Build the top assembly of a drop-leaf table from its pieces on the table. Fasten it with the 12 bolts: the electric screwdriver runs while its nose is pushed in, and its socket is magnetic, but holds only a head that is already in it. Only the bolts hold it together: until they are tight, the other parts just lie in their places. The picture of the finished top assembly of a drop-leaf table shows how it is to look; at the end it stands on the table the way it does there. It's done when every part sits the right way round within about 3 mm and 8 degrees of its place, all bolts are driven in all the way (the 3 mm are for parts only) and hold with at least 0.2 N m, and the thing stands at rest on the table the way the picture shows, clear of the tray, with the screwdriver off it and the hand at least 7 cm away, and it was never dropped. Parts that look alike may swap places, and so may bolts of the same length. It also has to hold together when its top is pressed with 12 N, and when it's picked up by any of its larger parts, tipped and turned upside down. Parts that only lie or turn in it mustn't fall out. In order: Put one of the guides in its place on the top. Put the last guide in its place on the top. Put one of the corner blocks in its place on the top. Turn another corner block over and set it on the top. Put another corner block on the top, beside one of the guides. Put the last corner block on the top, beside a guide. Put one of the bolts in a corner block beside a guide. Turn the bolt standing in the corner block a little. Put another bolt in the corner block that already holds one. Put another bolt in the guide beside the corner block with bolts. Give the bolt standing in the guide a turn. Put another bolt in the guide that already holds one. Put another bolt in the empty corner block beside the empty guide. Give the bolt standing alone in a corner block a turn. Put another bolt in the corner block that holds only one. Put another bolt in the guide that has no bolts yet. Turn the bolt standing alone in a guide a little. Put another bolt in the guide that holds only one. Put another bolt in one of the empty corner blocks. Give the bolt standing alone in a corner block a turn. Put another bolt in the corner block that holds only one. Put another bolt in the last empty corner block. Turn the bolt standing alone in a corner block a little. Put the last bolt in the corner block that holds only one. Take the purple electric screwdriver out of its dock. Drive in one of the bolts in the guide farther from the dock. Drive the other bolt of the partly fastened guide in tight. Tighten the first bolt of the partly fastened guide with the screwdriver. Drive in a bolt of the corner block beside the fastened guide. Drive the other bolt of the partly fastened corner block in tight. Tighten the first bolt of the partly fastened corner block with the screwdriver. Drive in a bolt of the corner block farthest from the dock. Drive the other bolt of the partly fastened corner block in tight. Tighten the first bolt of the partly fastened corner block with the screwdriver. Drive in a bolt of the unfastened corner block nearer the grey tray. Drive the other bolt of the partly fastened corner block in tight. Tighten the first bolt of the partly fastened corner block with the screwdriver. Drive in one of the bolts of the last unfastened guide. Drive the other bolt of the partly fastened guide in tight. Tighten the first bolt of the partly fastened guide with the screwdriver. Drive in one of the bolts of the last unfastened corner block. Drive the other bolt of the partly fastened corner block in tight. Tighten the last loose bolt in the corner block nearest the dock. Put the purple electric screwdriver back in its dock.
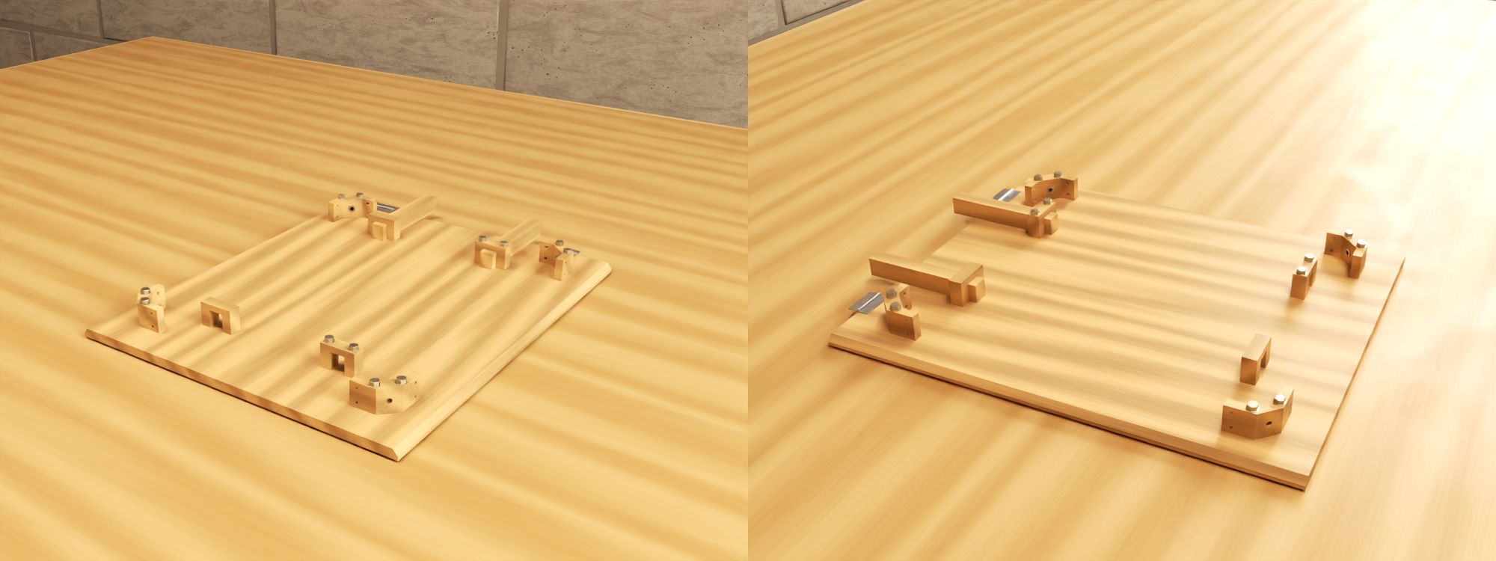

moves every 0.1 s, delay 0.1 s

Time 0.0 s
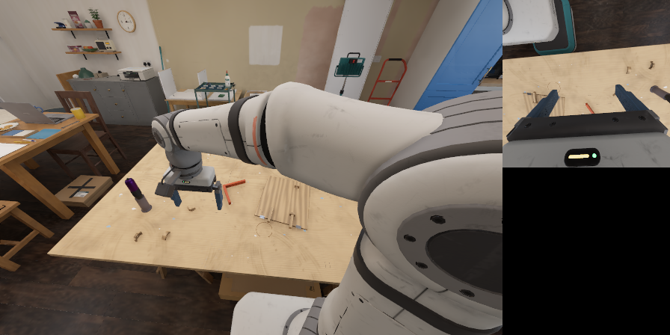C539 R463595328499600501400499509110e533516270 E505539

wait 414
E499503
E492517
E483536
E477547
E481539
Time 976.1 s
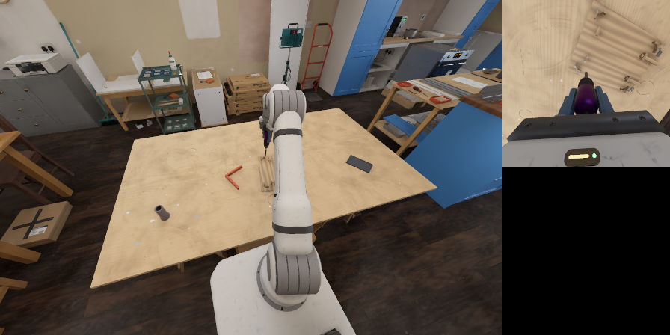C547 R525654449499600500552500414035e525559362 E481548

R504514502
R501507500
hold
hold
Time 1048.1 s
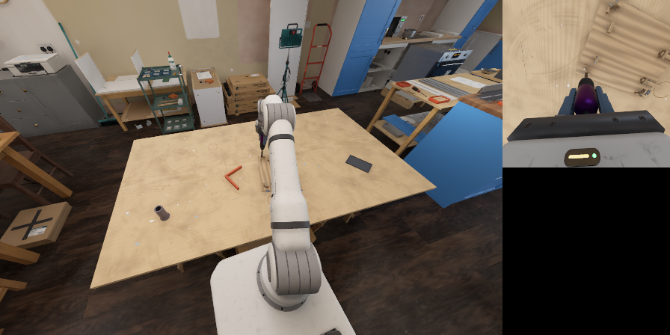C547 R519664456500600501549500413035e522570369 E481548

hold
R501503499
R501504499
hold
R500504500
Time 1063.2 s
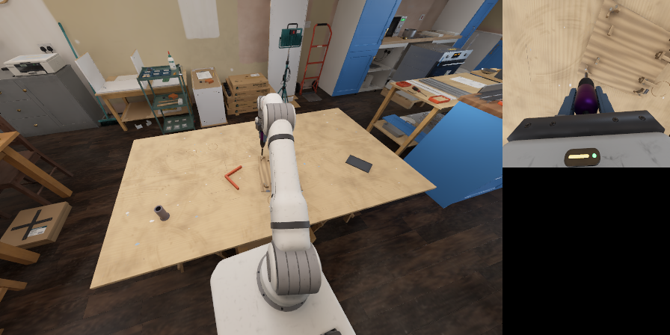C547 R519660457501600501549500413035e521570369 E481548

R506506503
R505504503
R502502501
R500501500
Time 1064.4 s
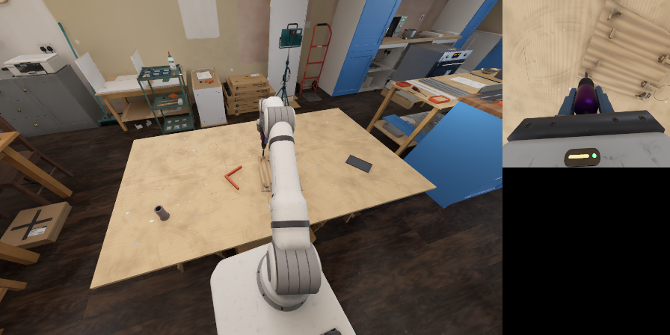C547 R521664459501600501549500413035e523574370 E481548

hold
R500504500
hold
hold
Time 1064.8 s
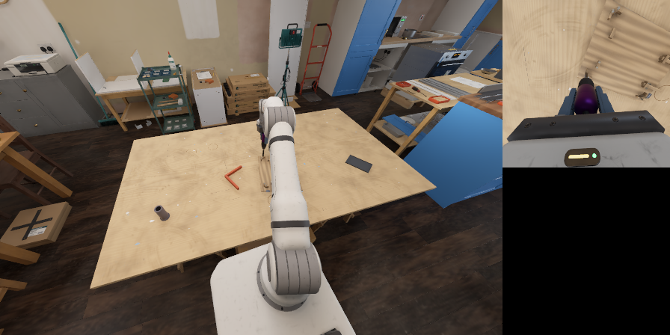C547 R521664459501600501549500413035e523574371 E481548

hold
hold
R500503500
hold
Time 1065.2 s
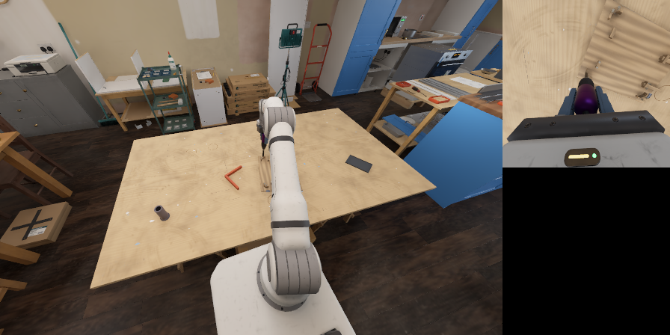C547 R521664459501600501549500413035e523574371 E481548

hold
R500503499
hold
hold
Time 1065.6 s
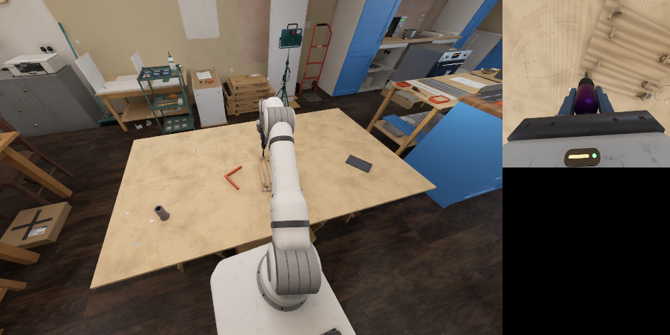C547 R521665459501600501549500413035e523574371 E481548

hold
hold
hold
R500503500
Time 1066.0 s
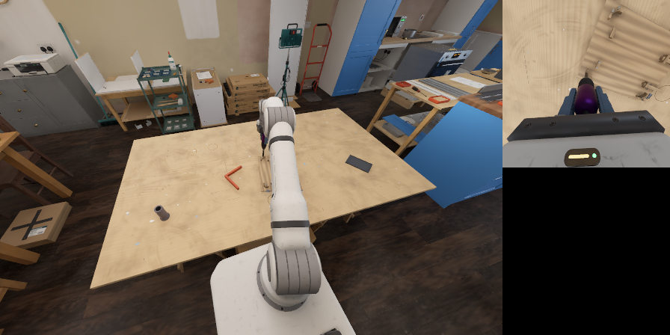C547 R521665459501600501549500413035e523574371 E481548

R500504500
R500505500
R500506500
hold
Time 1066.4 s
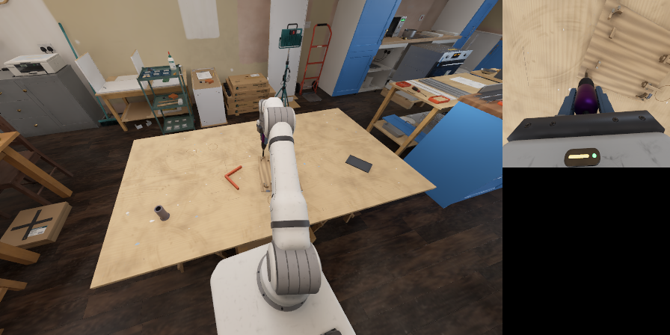C547 R521665459501600501549500413035e522574371 E481548

hold
R500505499
hold
hold
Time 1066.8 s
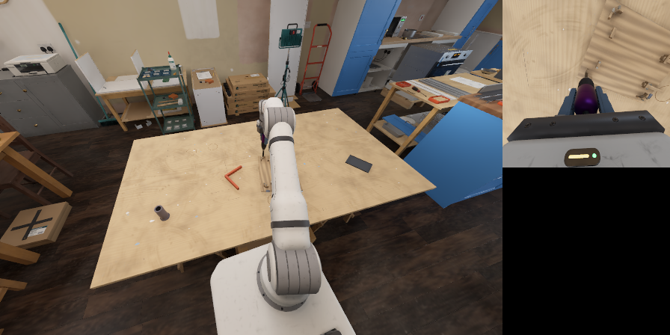C547 R521665459501600501549500413035e523574371 E481548

R500505500
hold
hold
hold
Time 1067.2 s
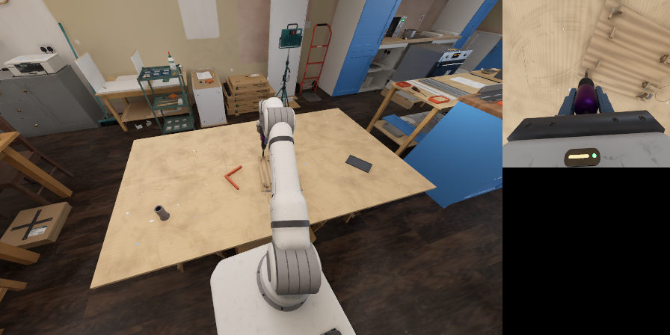C547 R521665459501600501549500413035e522574371 E481548

hold
hold
hold
R500505500
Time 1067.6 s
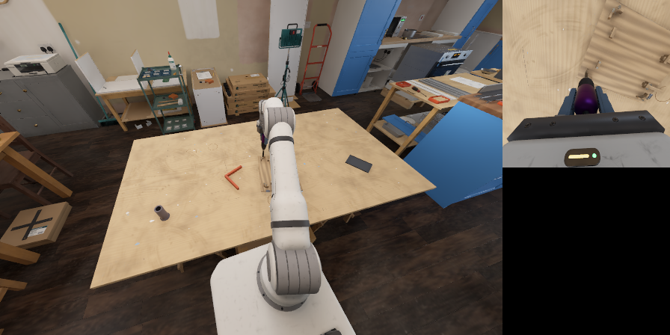C547 R521665459501600501549500413035e522574371 E481548

hold
hold
hold
hold
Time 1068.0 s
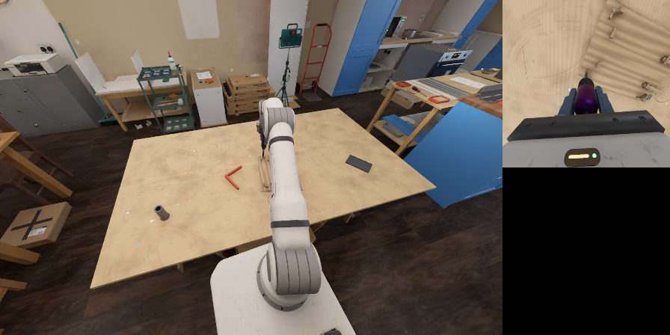C547 R521666459501600501550500413035e522575371 E481548

hold
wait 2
R500505499
hold
hold
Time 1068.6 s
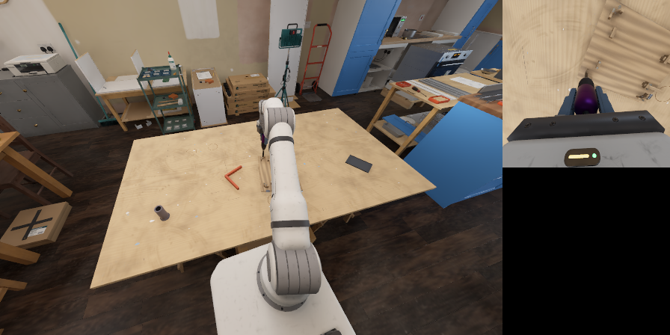C547 R521666459501600501549500413035e522575371 E481548

R500505500
hold
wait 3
R500504500
R500501500
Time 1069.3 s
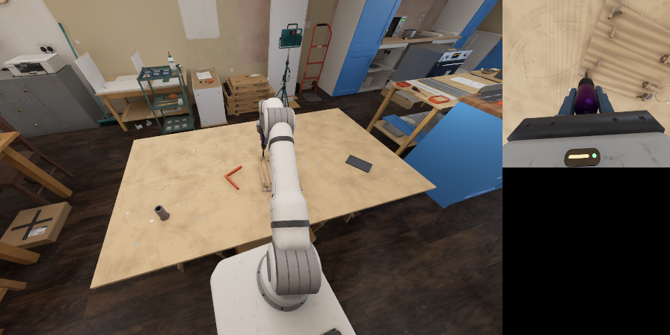C547 R521666459501600501549500413035e522575371 E481548

R500500499
R500500499
R500500499
hold
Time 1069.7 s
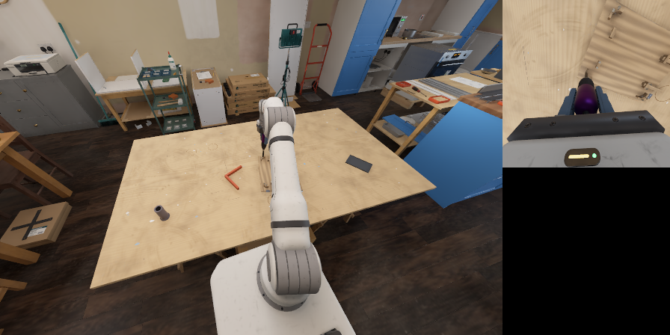C547 R521665459501600501549500413035e522574371 E481548

hold
hold
hold
hold
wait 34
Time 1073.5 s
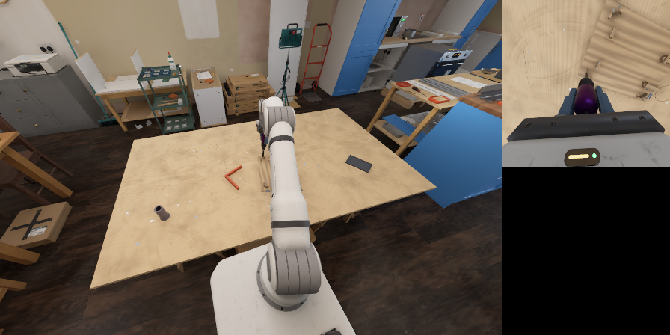C547 R521665459501600501549500413035e522574371 E481548

hold
R501501500500500501500
R503501500500500502500
R506500500499500504500
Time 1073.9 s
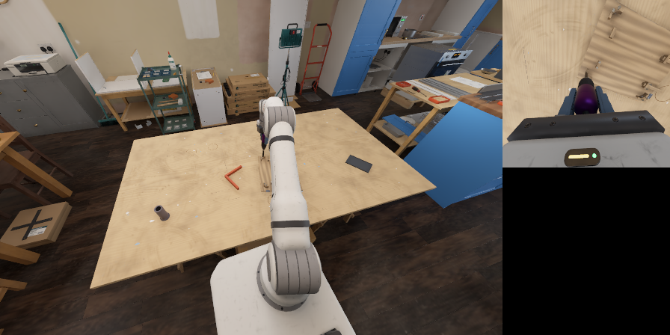C547 R521665459500600501549501413035e523574371 E481548

R508500500499500507500
R510501501499500508500
R511501501499500508500
R512502501499500509500
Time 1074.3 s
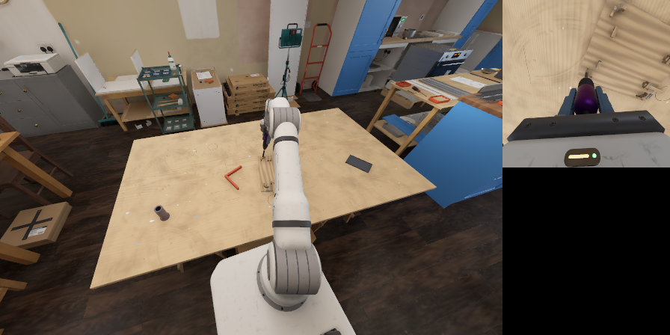C547 R524665459490600500549505413035e527574371 E481548

R513502501499500509500
R513502501499500509500
R512502501499500508500
R512503501499501508500
